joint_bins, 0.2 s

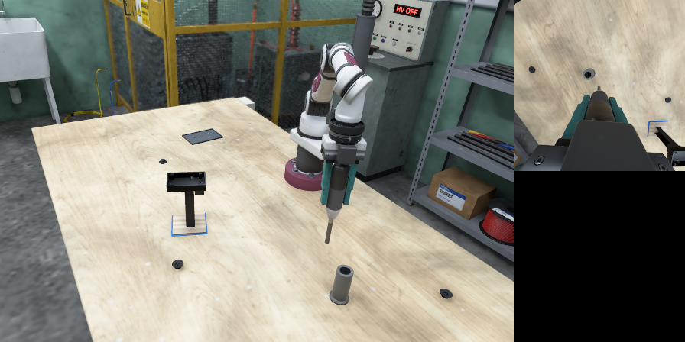R joints -54 43 49 -31 101 -38, 303 428 268, 3 7 -100, 87 -49 0, 36. Camera 830 913 728, -48 -72 -50, -85 52 6

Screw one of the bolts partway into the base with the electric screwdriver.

129 128 128 128 128 127 0
